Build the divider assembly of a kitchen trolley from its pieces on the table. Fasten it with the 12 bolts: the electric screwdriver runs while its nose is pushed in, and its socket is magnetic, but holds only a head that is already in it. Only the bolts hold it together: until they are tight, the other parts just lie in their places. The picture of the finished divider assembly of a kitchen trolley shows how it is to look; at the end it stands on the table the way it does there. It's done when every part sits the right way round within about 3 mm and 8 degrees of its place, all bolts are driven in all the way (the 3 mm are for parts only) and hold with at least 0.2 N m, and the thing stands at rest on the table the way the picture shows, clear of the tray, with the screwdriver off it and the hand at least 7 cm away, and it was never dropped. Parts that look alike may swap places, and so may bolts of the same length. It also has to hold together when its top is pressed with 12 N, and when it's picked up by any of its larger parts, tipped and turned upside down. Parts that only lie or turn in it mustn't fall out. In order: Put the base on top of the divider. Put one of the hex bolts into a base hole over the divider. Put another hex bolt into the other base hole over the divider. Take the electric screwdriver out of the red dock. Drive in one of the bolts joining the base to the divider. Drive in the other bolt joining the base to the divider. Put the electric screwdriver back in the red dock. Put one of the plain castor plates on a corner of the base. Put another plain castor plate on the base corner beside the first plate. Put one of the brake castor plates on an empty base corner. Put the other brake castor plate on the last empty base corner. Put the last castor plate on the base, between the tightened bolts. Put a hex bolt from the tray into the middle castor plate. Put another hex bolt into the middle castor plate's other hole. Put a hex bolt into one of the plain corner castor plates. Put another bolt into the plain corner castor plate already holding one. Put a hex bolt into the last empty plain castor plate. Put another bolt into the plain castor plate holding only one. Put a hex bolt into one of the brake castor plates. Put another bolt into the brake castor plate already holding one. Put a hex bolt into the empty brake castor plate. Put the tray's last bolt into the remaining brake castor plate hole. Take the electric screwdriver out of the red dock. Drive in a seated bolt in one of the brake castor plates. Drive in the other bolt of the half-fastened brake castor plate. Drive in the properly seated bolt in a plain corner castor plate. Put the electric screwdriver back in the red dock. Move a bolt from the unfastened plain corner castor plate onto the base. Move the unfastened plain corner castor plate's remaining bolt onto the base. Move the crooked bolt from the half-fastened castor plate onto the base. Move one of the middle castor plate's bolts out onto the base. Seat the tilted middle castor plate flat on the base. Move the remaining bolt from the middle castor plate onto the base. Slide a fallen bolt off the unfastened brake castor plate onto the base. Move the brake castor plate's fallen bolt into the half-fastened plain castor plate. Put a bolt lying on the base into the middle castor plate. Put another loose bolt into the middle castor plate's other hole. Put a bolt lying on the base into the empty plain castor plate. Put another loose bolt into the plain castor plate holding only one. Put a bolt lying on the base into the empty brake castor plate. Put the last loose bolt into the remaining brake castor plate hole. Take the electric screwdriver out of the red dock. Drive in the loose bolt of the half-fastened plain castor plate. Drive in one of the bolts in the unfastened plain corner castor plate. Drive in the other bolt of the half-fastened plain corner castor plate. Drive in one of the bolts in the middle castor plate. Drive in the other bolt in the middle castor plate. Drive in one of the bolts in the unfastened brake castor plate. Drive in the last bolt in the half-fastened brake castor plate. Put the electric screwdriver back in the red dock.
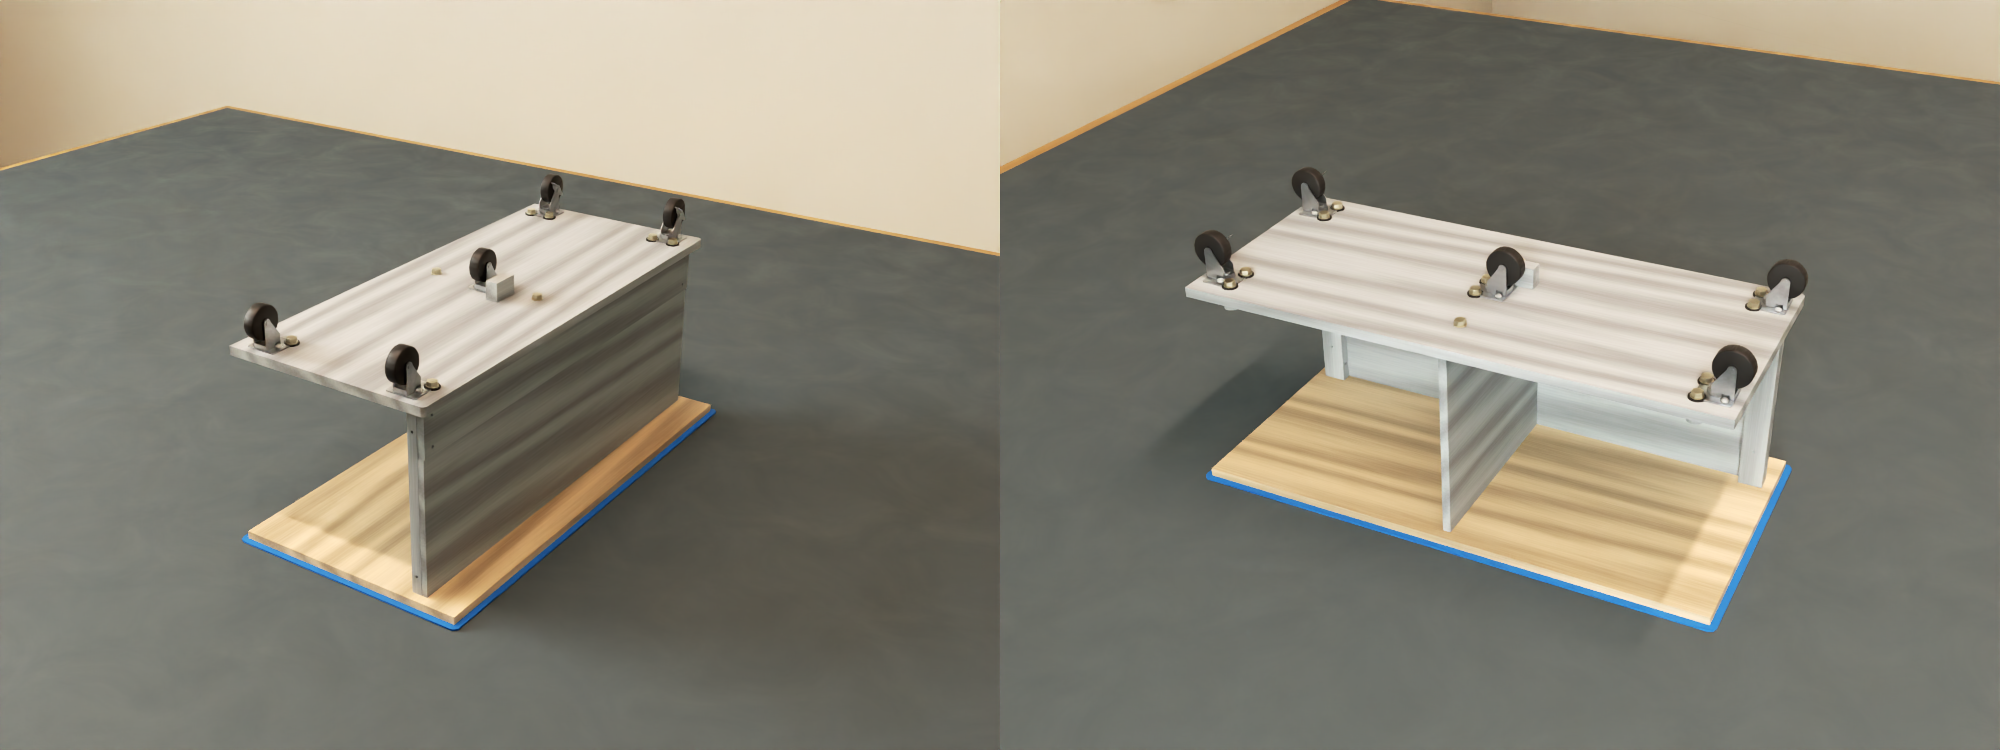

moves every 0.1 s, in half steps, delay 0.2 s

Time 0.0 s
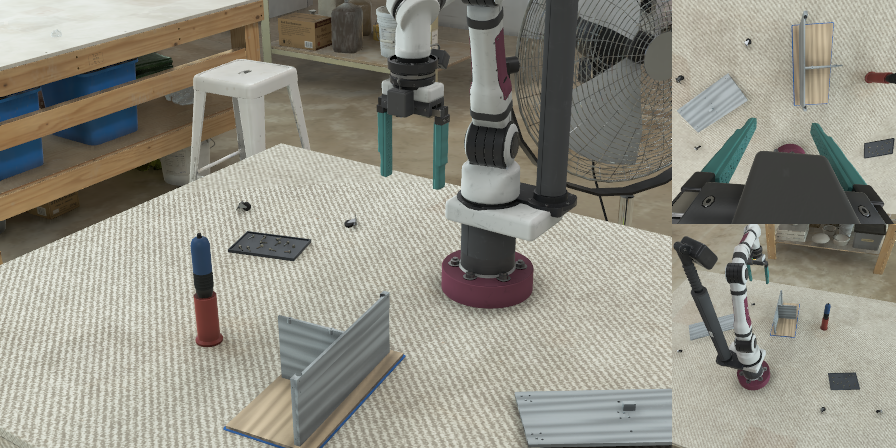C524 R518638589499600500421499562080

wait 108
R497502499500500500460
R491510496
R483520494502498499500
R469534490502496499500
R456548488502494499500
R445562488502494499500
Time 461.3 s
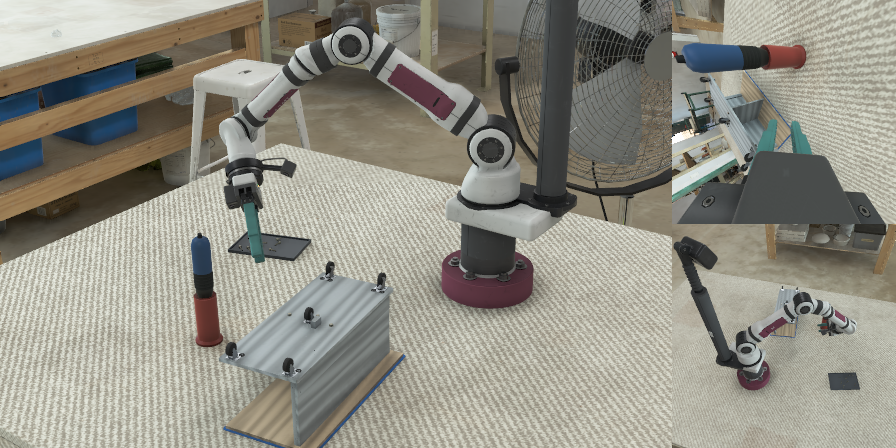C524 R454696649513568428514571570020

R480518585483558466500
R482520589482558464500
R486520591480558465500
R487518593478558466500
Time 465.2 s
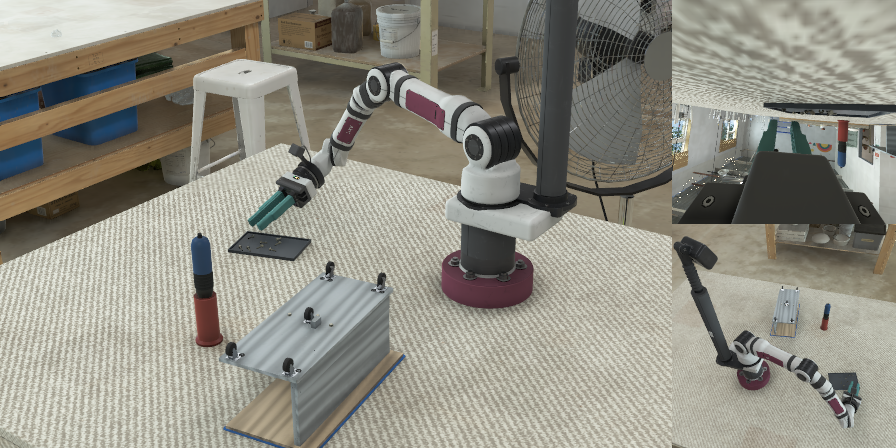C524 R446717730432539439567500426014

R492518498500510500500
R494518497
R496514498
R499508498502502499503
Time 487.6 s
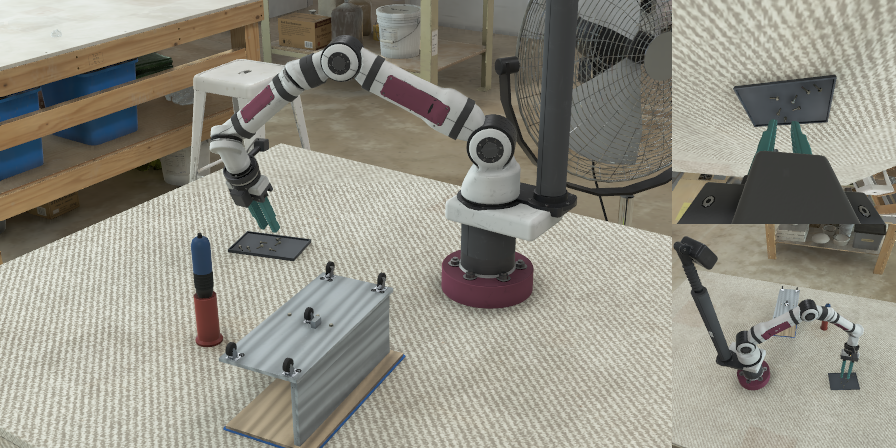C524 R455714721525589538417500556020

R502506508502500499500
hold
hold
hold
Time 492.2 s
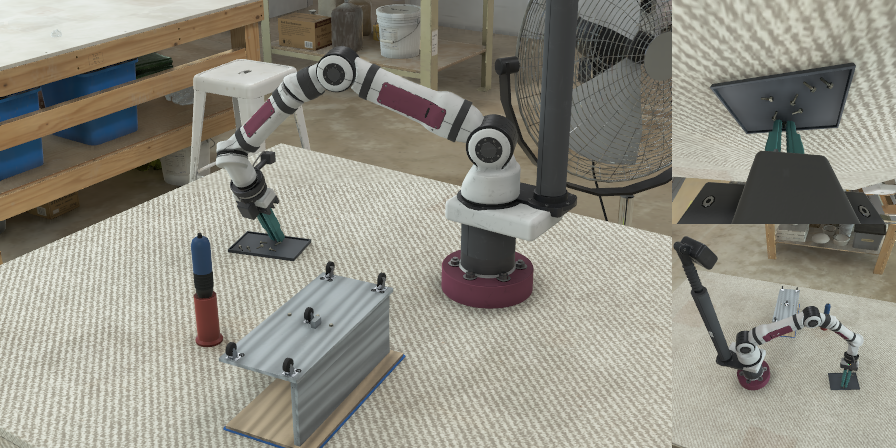C524 R458722726527588539419500559007

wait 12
R500500500
R500498500
R500494500
R500488500
R502486499500494500500
R509488495500482500500
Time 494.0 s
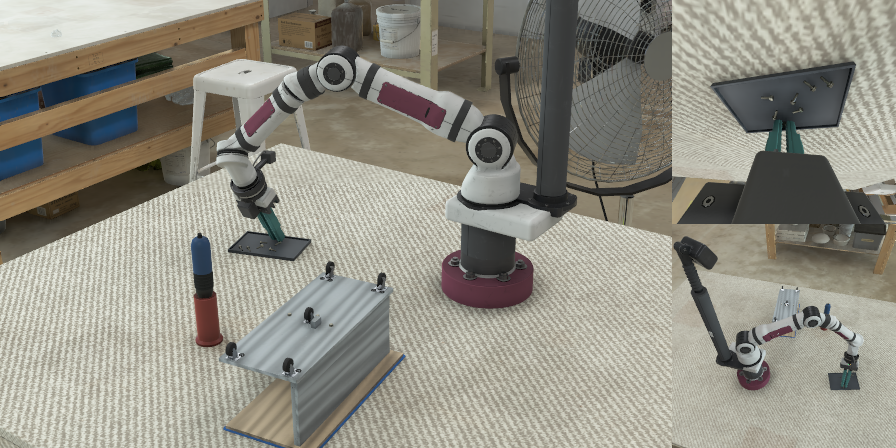C524 R458722726527588538419500559006

R515490489500466500500
R521492484502448499500
R524496477502440499500
R525500472500440500500
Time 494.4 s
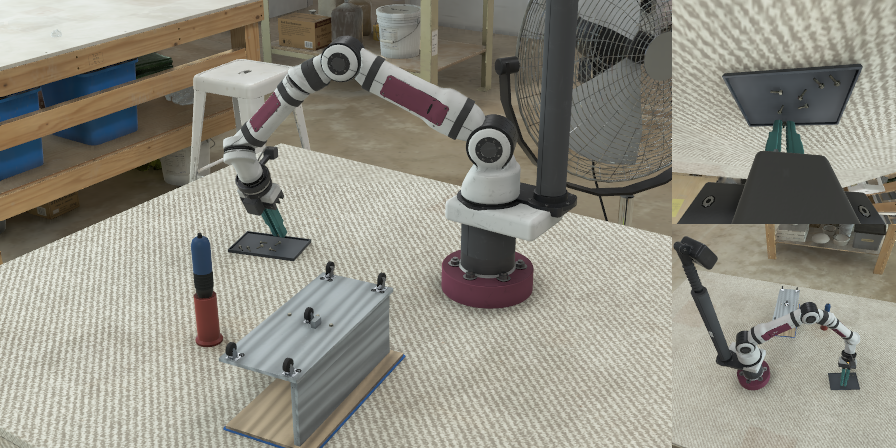C524 R460719725522588542412499547006

R523504473499450498500
R516510479499468498500
R507512489497484499500
R504514495
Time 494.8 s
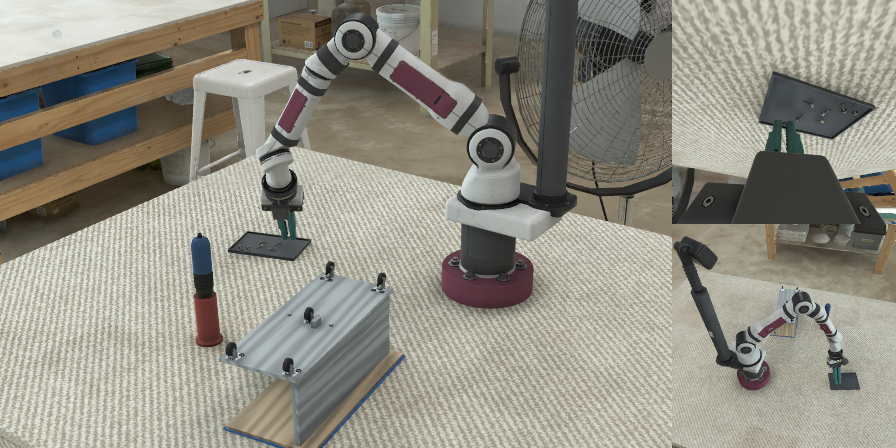C524 R465719720503588548400499507006

R502512499
R501508502
R500504500
R500502500
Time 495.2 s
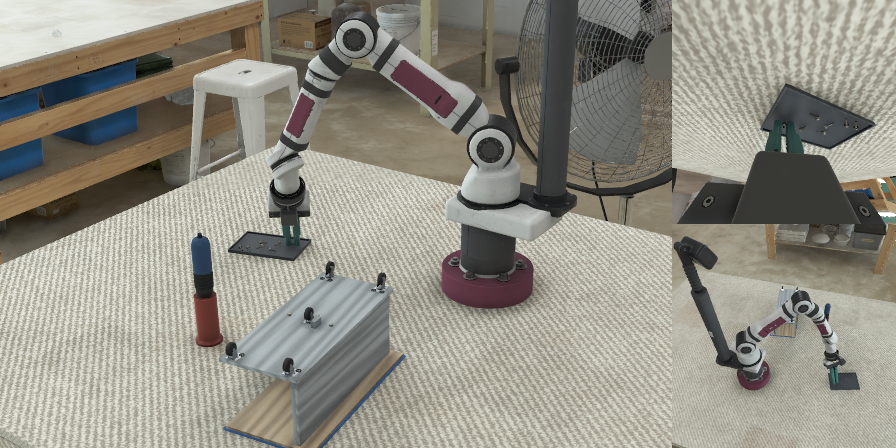C524 R466722718499588547400500500006

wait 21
R500502500500500500507
hold
hold
hold
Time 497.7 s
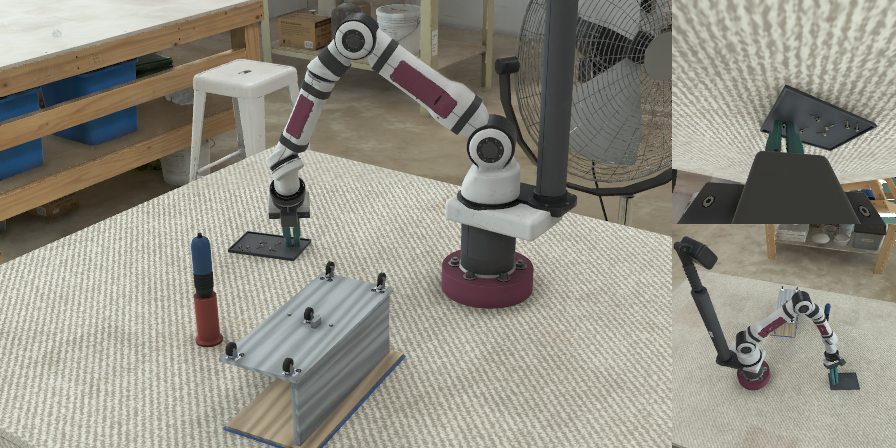C524 R466722718500588547400500500006

hold
R501500502
R501496502
R500492500502500499500
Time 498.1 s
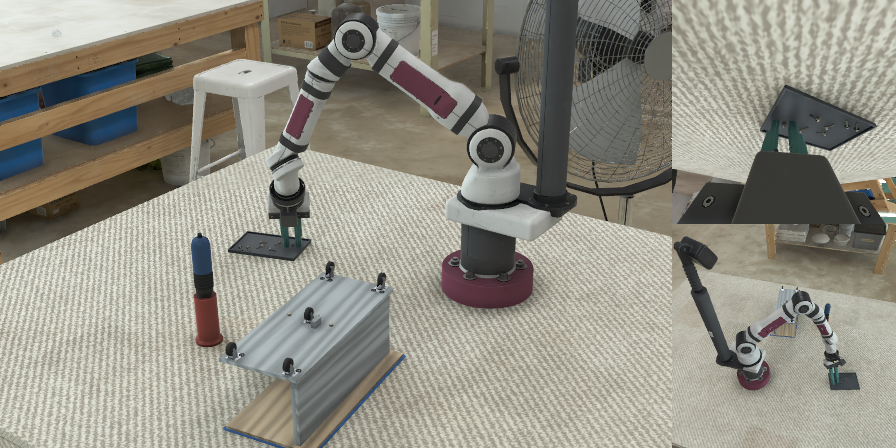C524 R466722718500588547400500500013

R500488500502500499507
R500486500508500498500
R502486499516502495500
R501490497527502491500
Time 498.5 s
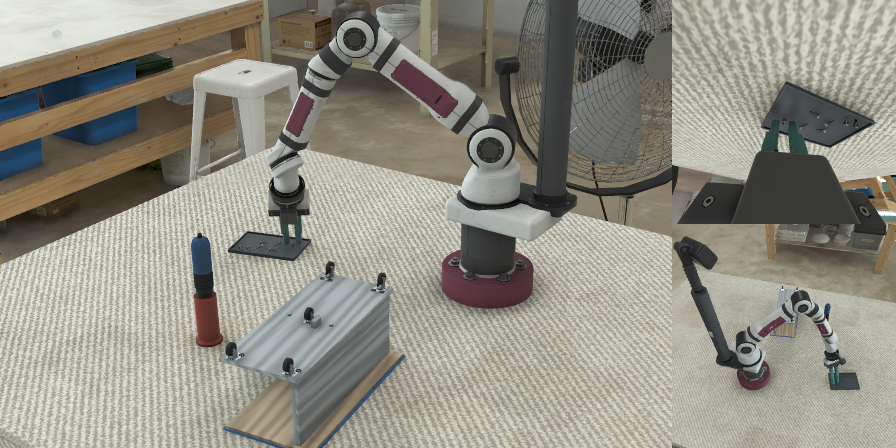C524 R466720719500588548400500500013

R501492497541502490500
R501492497550502494500
R495492496556498498500
R494494494554496501500
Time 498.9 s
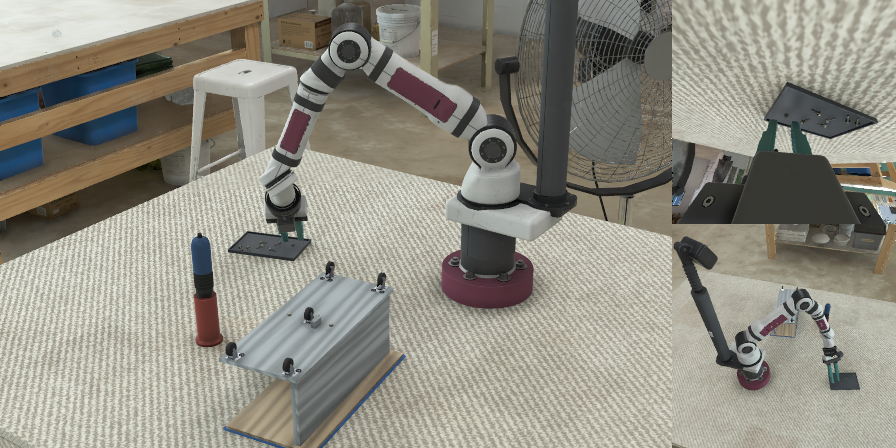C524 R467718718505574567400505502020

R495494491547496505500
R496494493534496506500
R497496495521496504500
R498500497511496503500
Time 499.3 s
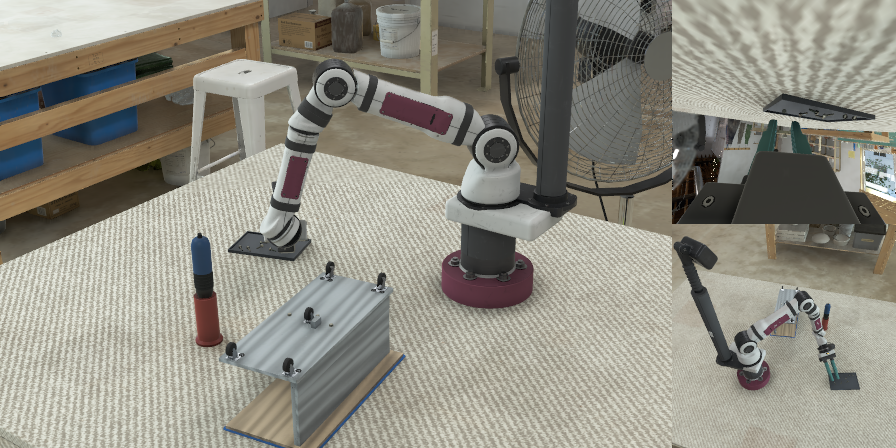C524 R466717717502546589400501502020

hold
hold
hold
hold
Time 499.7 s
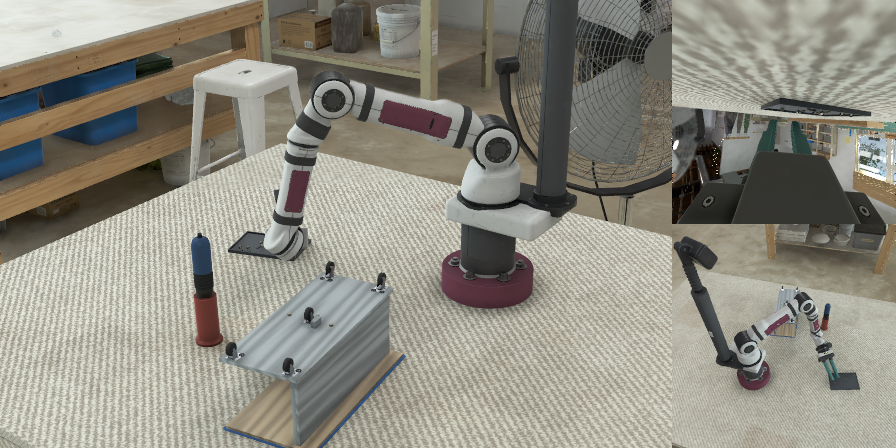C524 R465717716499539592400499499020

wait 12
R501502502
R503506505502500499494
R505512509
R504516511500498500500
R503518510500498500494
R503516505
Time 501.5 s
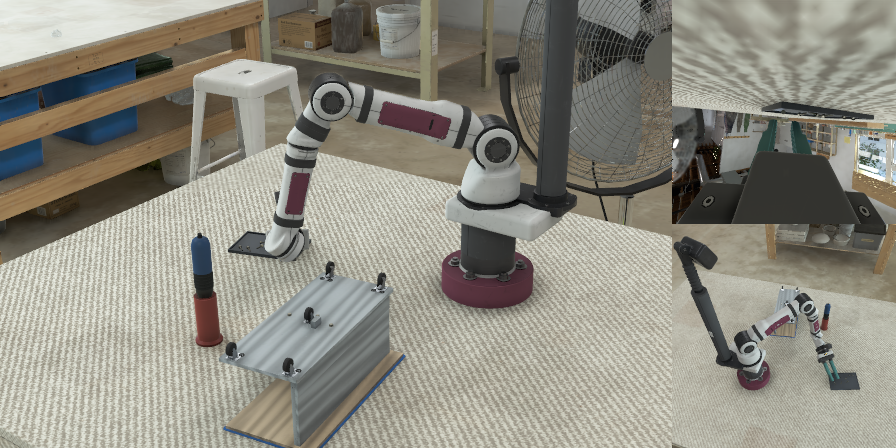C524 R466718717499539592400500499018

R501512502
R499506503
hold
R500502500
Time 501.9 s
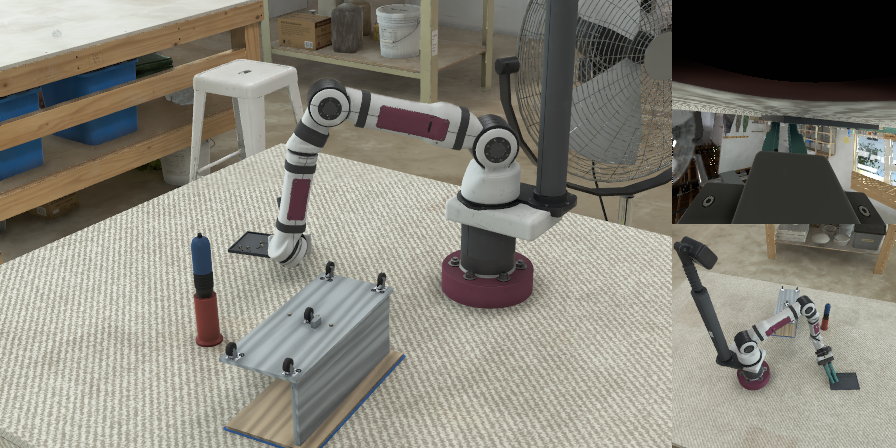C524 R466721719499539592400500499012

R500502500498500501496
hold
R500502500500500500497
R500502500500500500497
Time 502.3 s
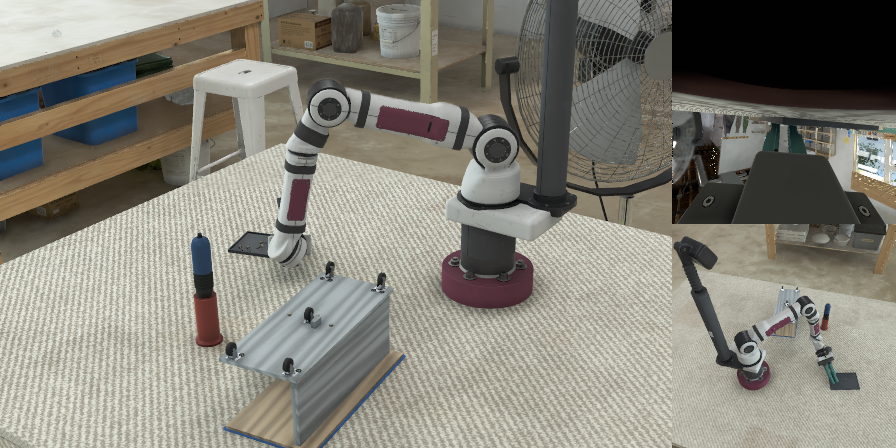C524 R466721719498539592400500499007

hold
hold
hold
hold
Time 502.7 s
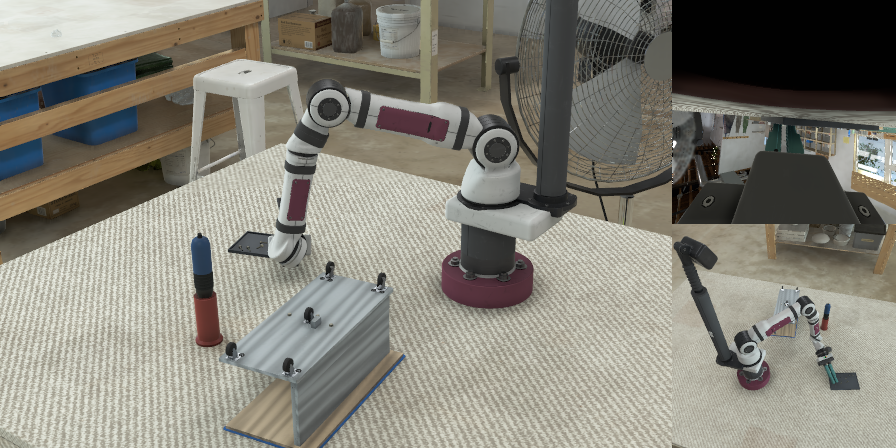C524 R466721719499539592400500499006

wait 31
R500498500
R500492500
R498482497
R497472490499500503500
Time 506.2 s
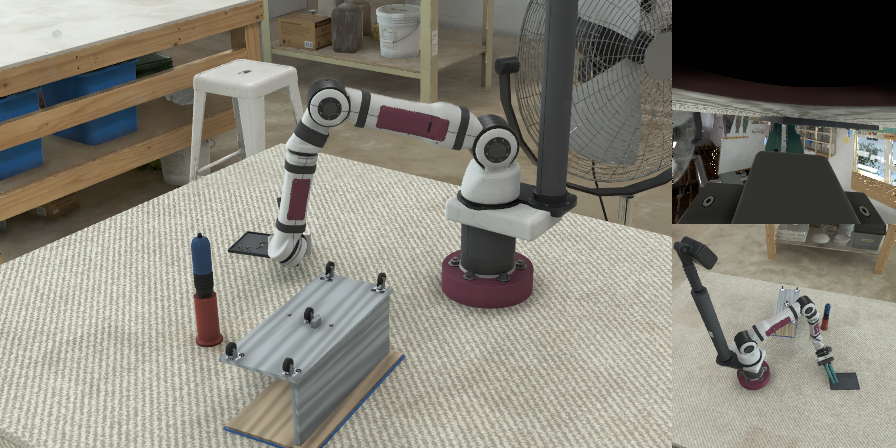C524 R466721719498539592400500498006

R493466476497502506500
R486462460494506513500
R481460439491510521500
R476460419487512526500
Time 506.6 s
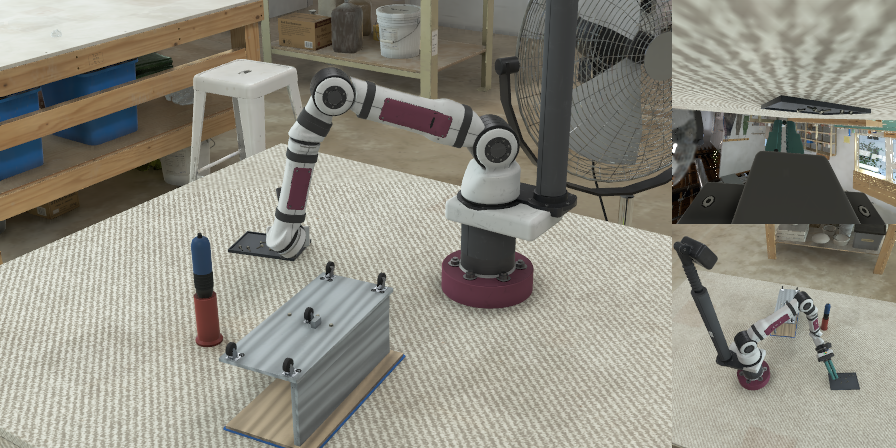C524 R465715715498541591400496499006

R475462404483512531500
R476464398481514532500
R478464397479514531500
R478466397478516529500
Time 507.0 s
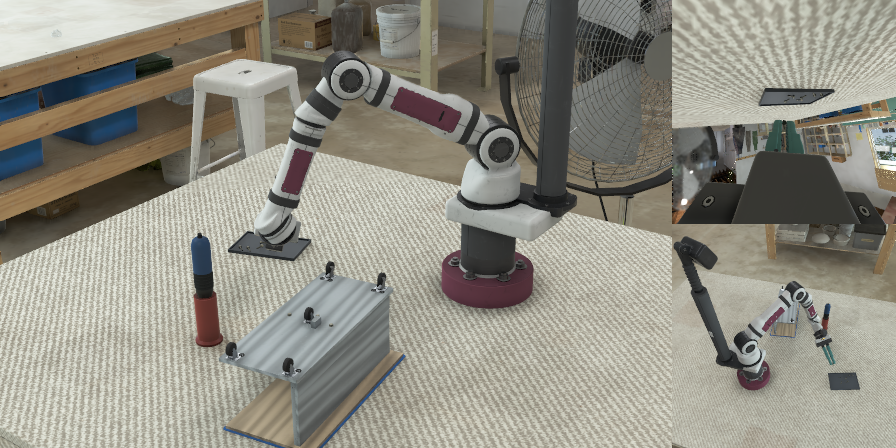C524 R461707697496550587403477509006

R478466395475516528500
R482468393475516528500
R484470392472516528500
R484472392471516526500
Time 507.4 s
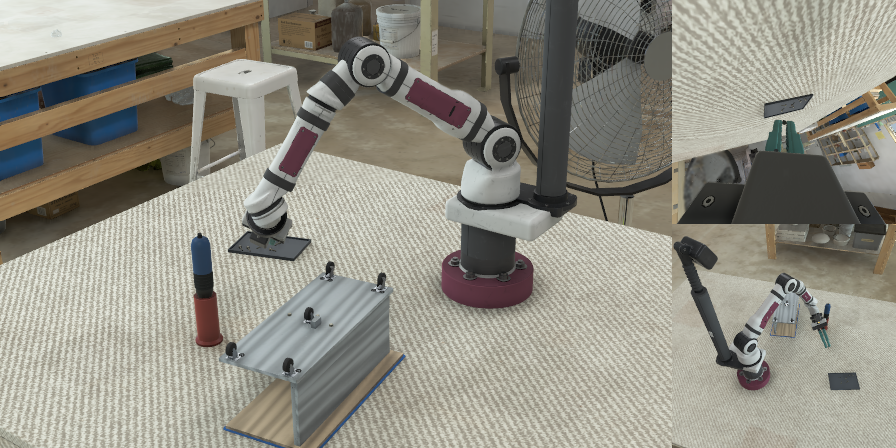C524 R456699675493563578412460524006

R484474392471516521500
R485476391471516521500
R489476389470518520500
R492474389469518518500
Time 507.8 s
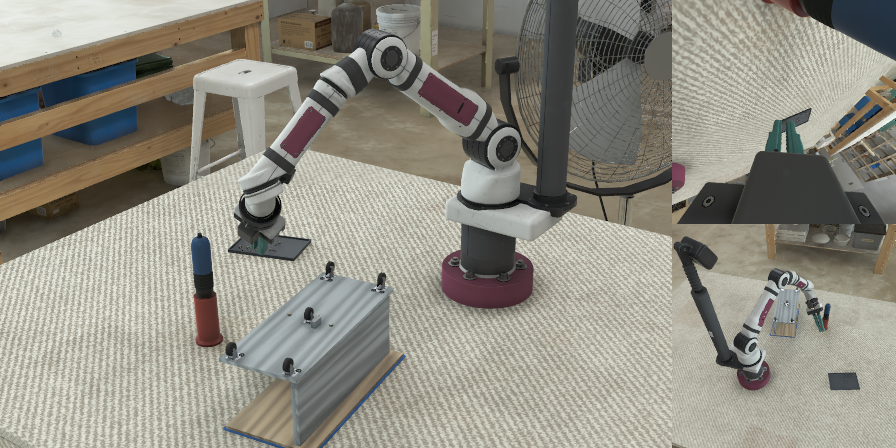C524 R454693652489575565423452543006

R495474387468518516500
R500472387469516514500
R500472387468516512500
R501474386467518510500
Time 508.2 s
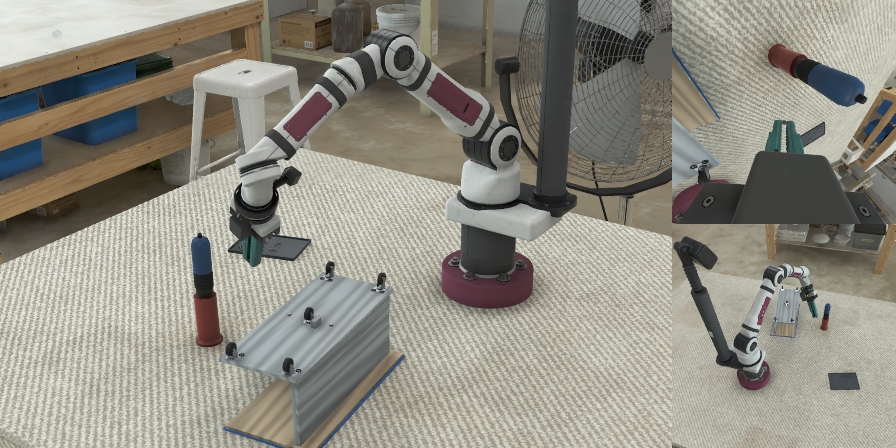C524 R453687628486586549436455562006

R500476384467516507500
R502478383466516506500
R502484383466516506500
R501490382468514505500
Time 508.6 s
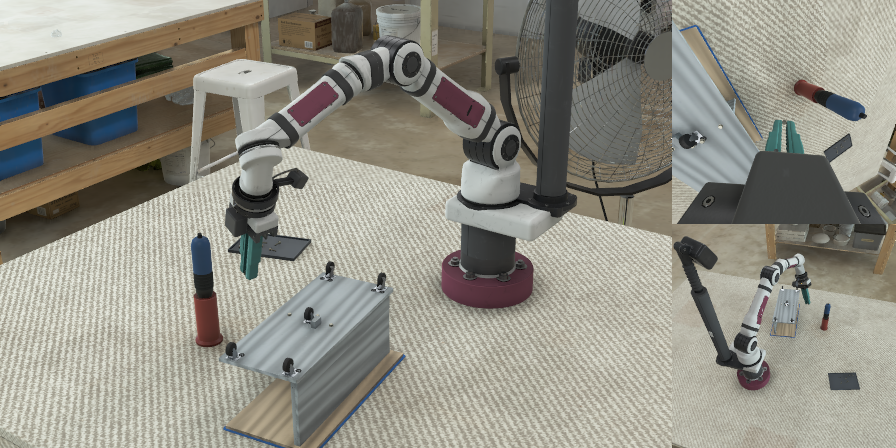C524 R454681604485594530447467578006

R501498382468512505500
R501506386469512502500
R501516398473510502500
R499524415478508501500
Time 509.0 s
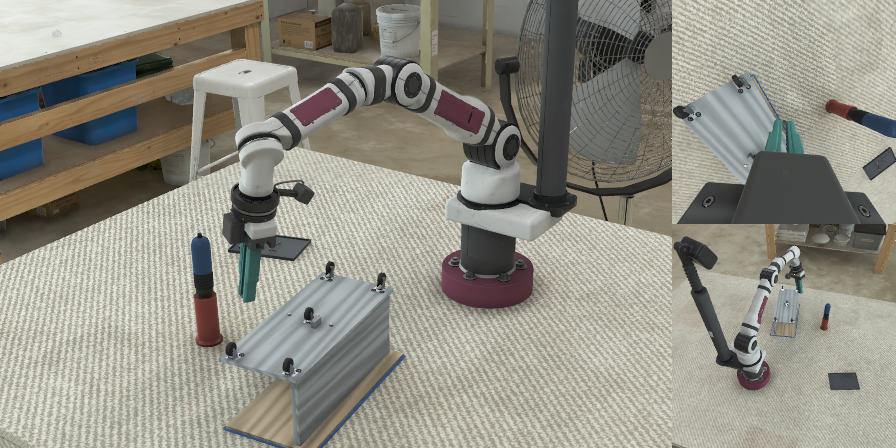C524 R455680580485598510456484588006

R498530441482504501500
R496534465489502502500
R494530482494502501500
R494520494
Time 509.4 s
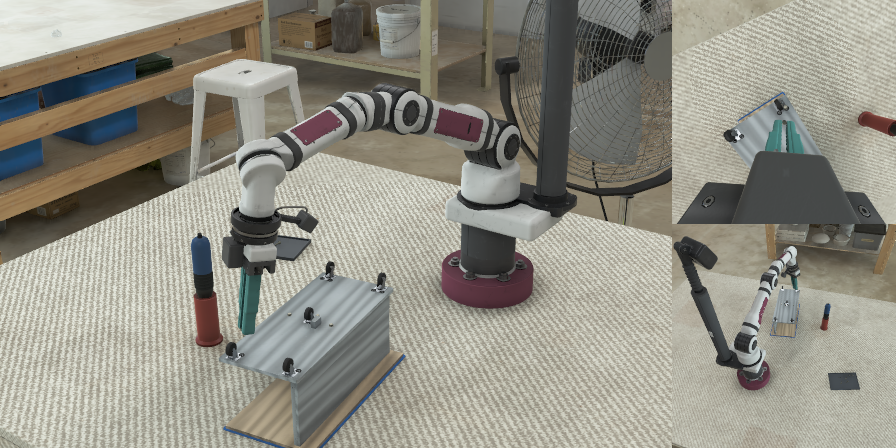C524 R456685565485599498461496592006

R497512499
hold
hold
hold
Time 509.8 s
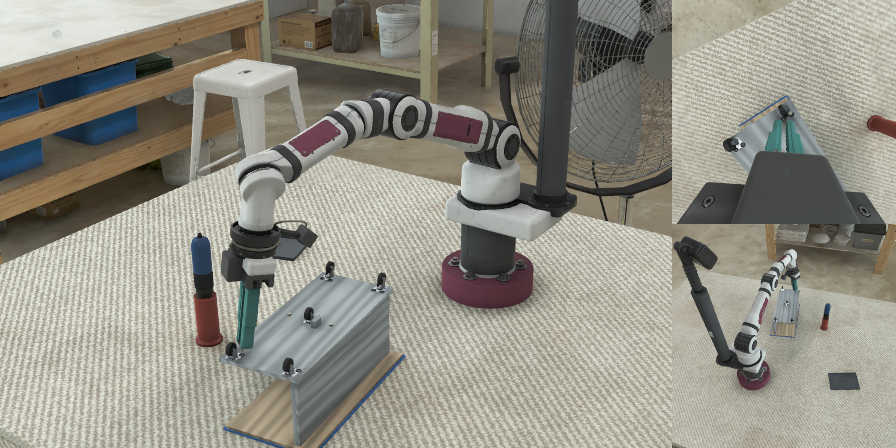C524 R455689563485599496461497592006

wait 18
R497504499
R497506499
R498506501
R500506500
R500506500
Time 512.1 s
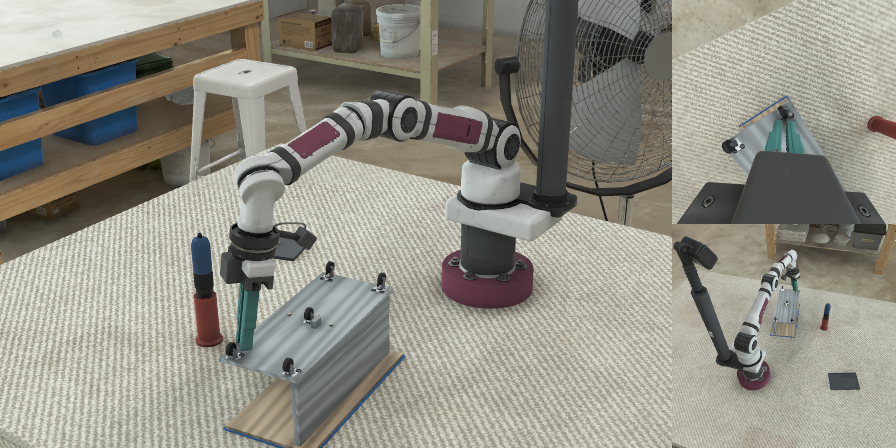C524 R455689563485599496461498592006

R500506500
hold
hold
hold
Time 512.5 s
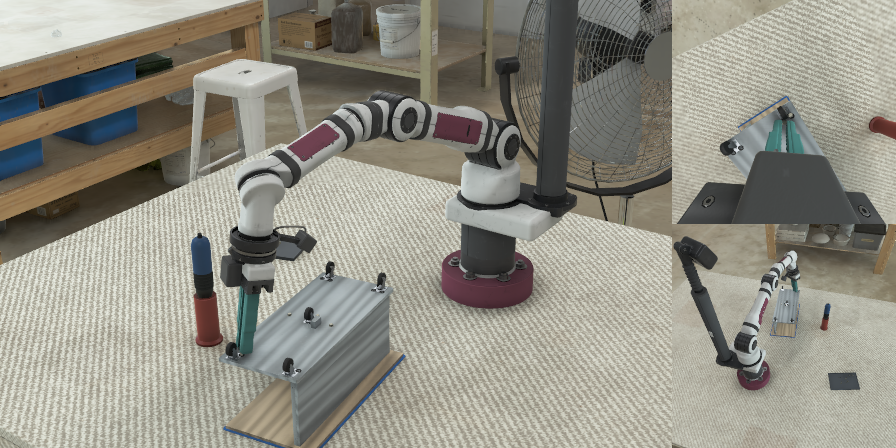C524 R455691563485599496461498592006

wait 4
R501500497
R501502497
R501504497
hold
R500502500
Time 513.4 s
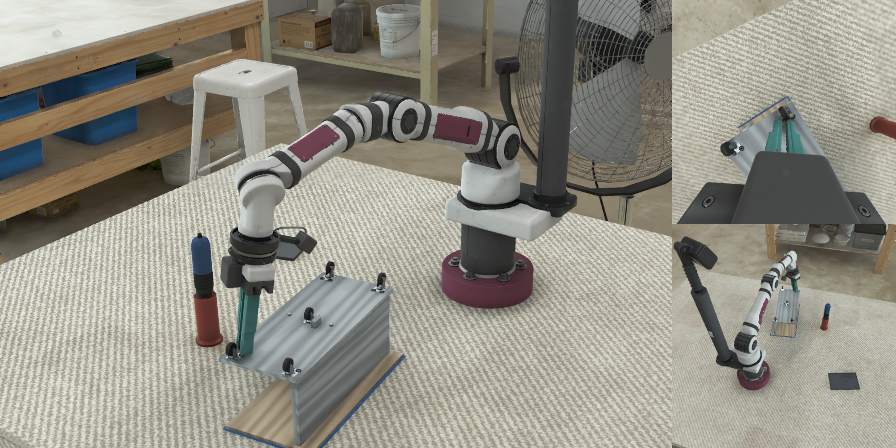C524 R455691563485599496461498592006

R500504500
R500504500
R500504500
hold
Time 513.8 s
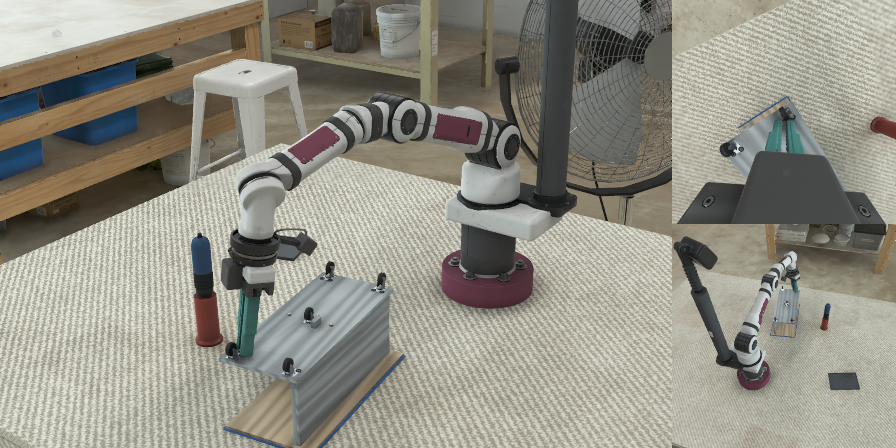C524 R455692563485599496461497592006

hold
hold
hold
hold
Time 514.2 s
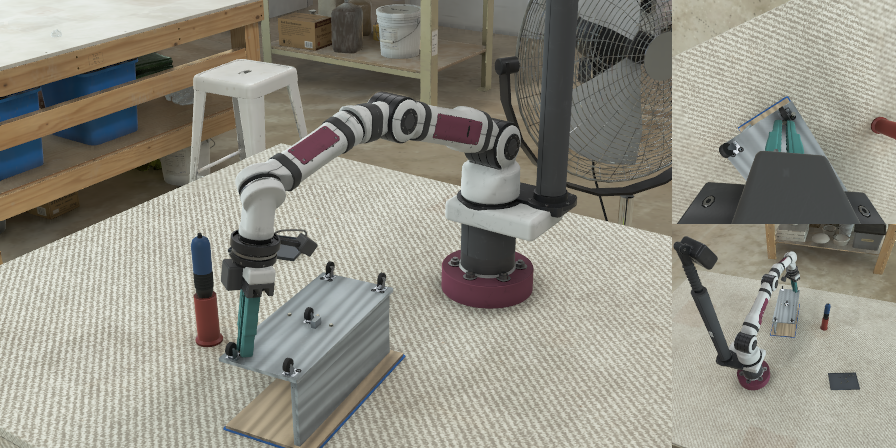C524 R455692563485599496461498592006

hold
R499502503
hold
hold
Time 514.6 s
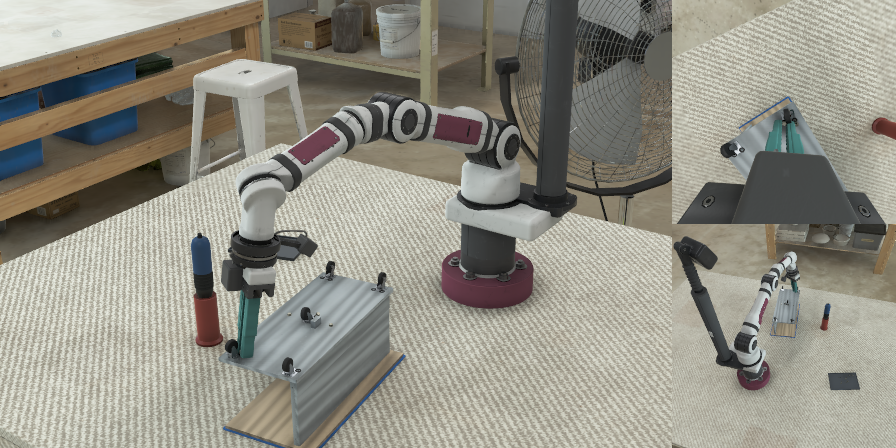C524 R455692563485599496461498592006

hold
hold
R499502503500504500500
R499502503500510500500
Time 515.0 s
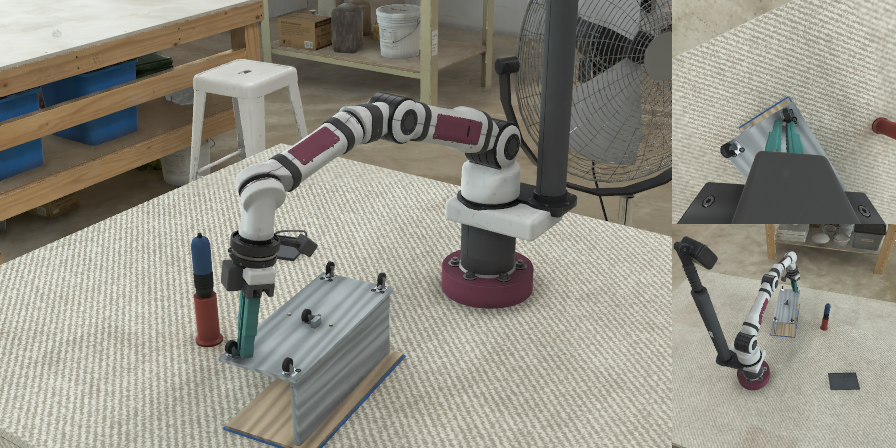C524 R455692563485599496461498592006

R500502504502514499500
R500502504502518499500
R500502504502520499500
R500502504502520499500
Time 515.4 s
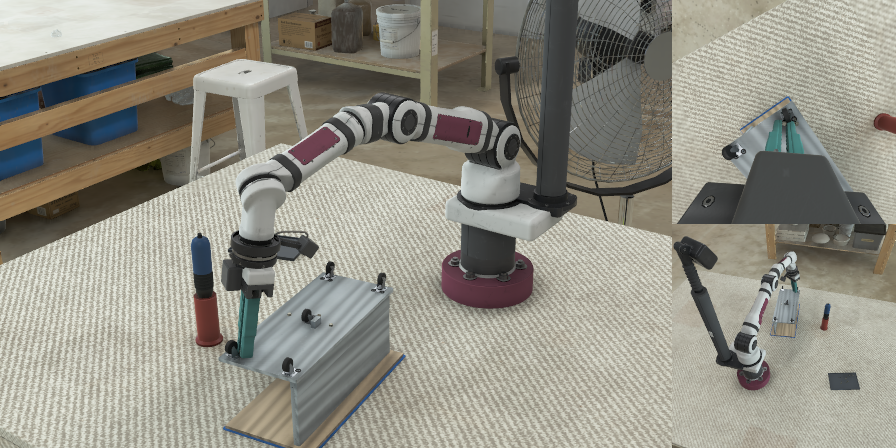C524 R455692563485599496466498594006

R499502503502520499500
R499502503501518502500
R499502503501510502500
hold
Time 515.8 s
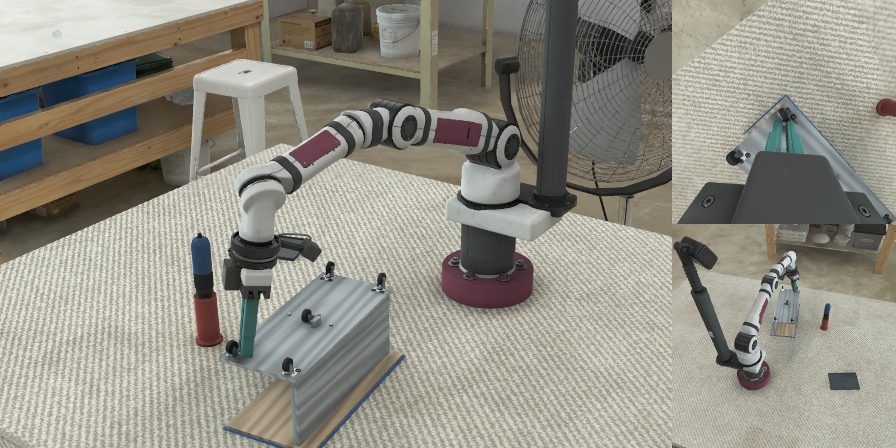C524 R455692563485599499480498598006

hold
hold
hold
hold
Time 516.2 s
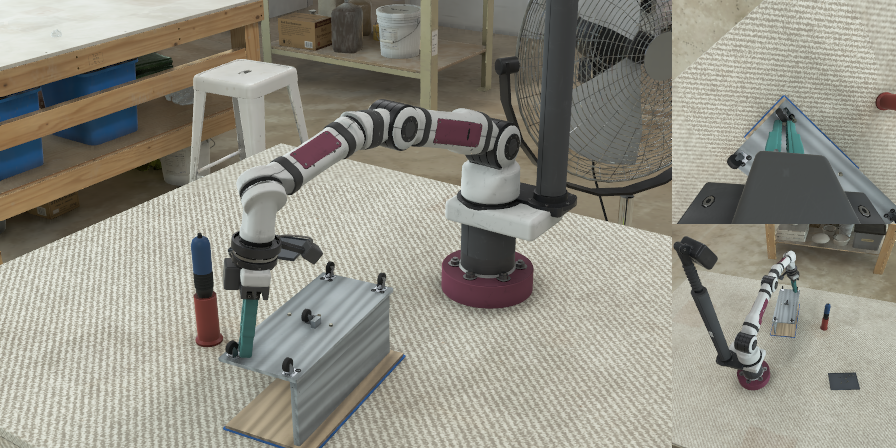C524 R455692563484599500484498599006

hold
hold
hold
hold
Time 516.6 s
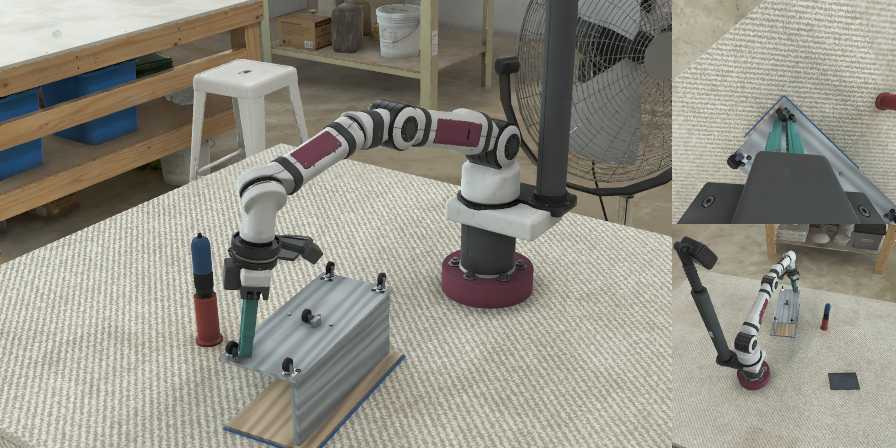C524 R455692563484599500484498599006

hold
hold
hold
hold
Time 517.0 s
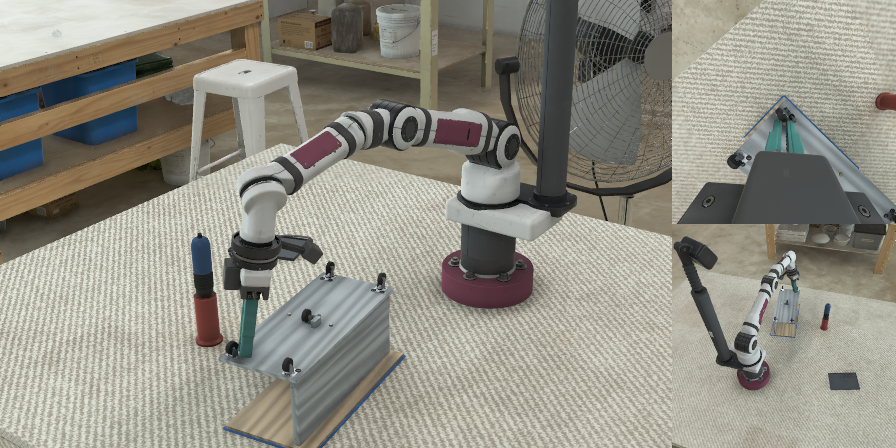C524 R455692563484599500484498599006

hold
hold
hold
hold
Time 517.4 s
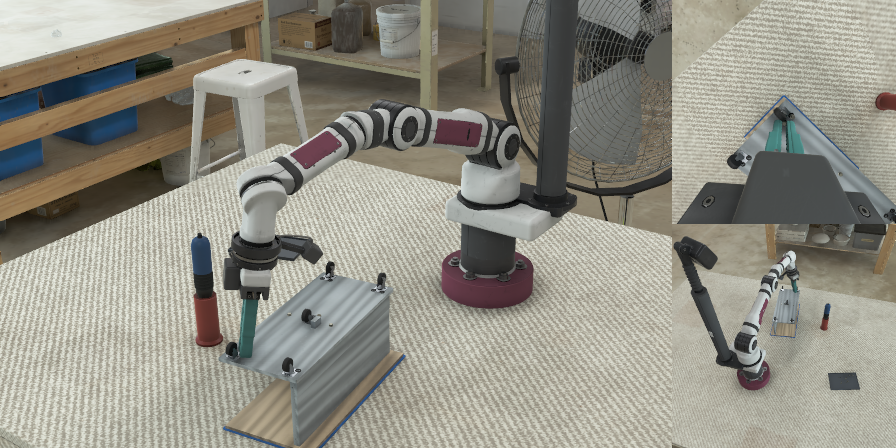C524 R455692563484599500484498599006

hold
hold
hold
hold
hold
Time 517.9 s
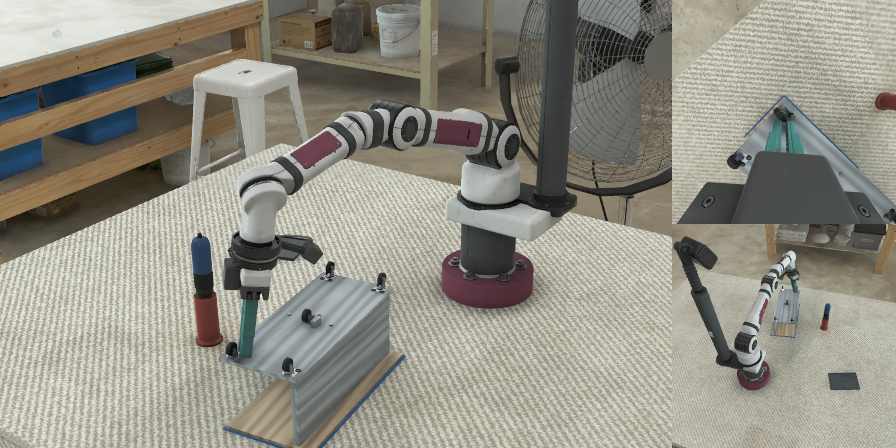C524 R455692563484599500484498599006

hold
hold
hold
hold
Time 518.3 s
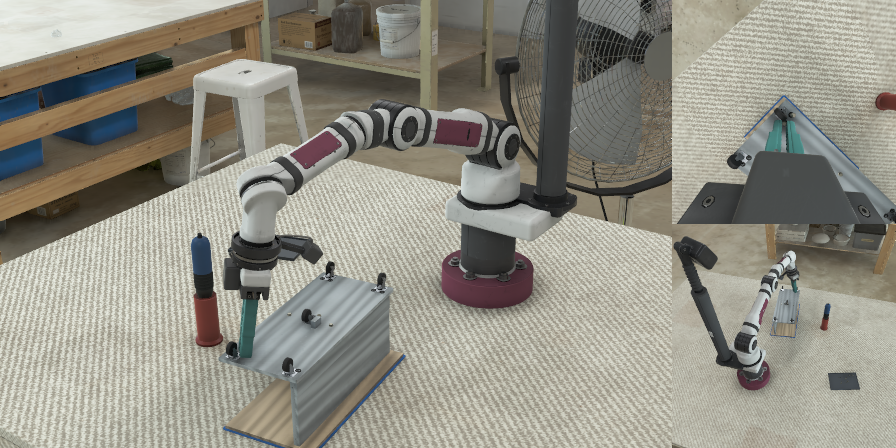C524 R455692563484599500484498599006

hold
hold
hold
hold
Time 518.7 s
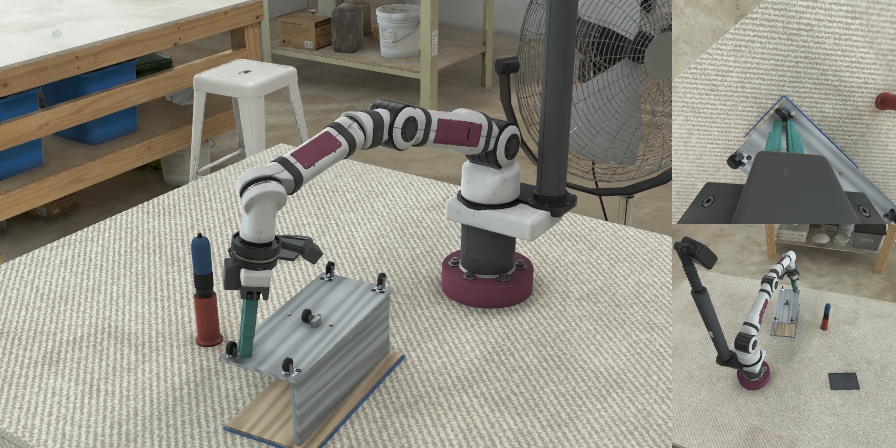C524 R455692563484599500484498599006

hold
hold
hold
hold
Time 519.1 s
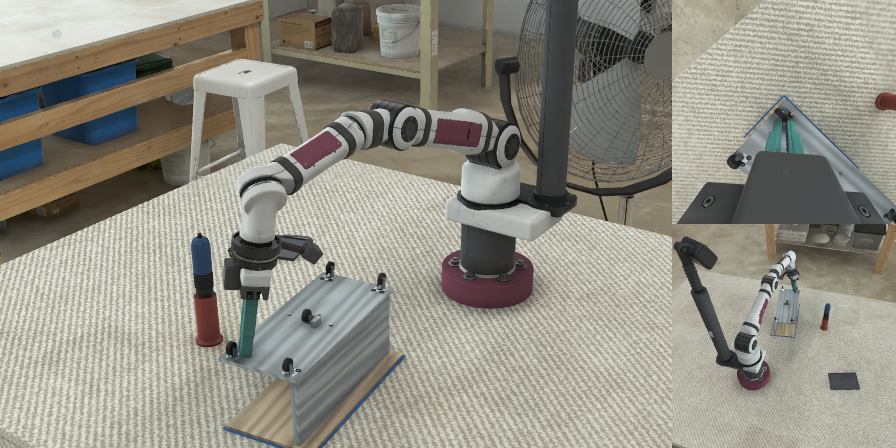C524 R455692563484599500484498599006

hold
hold
hold
hold
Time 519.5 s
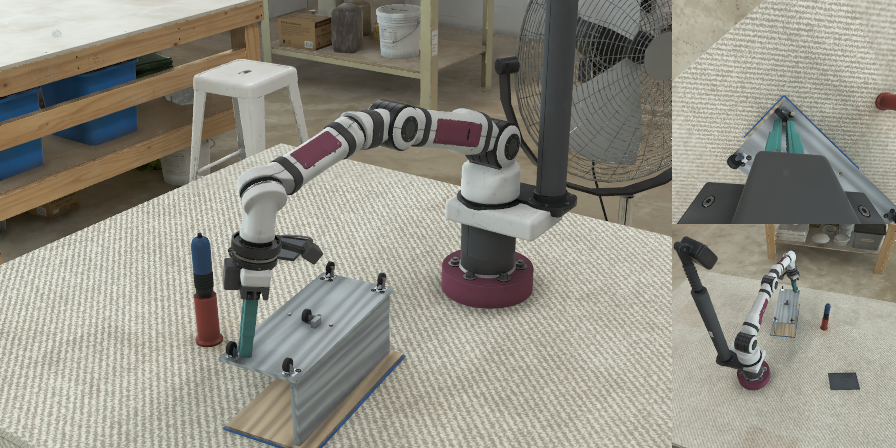C524 R455692563484599500484498599006

R500502500500500500505
R500502500500500500504
hold
R500498500
